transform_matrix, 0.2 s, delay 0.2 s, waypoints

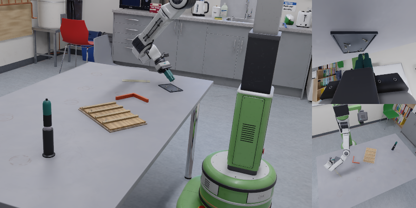R 450 -342 54, -71 27 -65, -36 -93 1, 6. Base. Camera -172 1807 682, 30 -89 -34, -94 -34 7
matrix: 0.602 -0.360 -0.713 0.450 -0.242 -0.933 0.266 -0.342 -0.761 0.013 -0.648 0.054; gripper: 0.006
base: 0.000 0.000 0.000

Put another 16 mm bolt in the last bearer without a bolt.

matrix: 0.665 -0.400 -0.631 0.478 -0.338 -0.914 0.223 -0.280 -0.666 0.065 -0.743 0.091; gripper: 0.005
base: 0.000 -0.001 0.000
